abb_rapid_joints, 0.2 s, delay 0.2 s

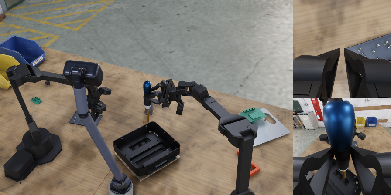R joints 47 7 91 73 54 94, 286 8 309, -20 92 -32, 98 21 -1, 29. L joints 37 -6 126 4 62 20, 275 292 77, -8 -3 -100, 25 97 -4, 8. Camera -810 -521 1282, 70 34 -63, 42 -91 -2
T_ROB_R: MoveAbsJ [47.3,7.3,91.1,72.7,54.2,93.7], vmax, fine, tool0;
T_ROB_R: g_MoveTo 29.3;
T_ROB_L: MoveAbsJ [36.9,-5.5,126.1,4.3,62.2,19.9], vmax, fine, tool0;
T_ROB_L: g_MoveTo 8.0;

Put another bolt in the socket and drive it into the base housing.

T_ROB_R: MoveAbsJ [40.3,12.1,80.0,69.3,58.9,99.2], vmax, fine, tool0;
T_ROB_R: g_MoveTo 24.8;
T_ROB_L: MoveAbsJ [22.3,-8.2,133.4,0.9,55.6,-0.5], vmax, fine, tool0;
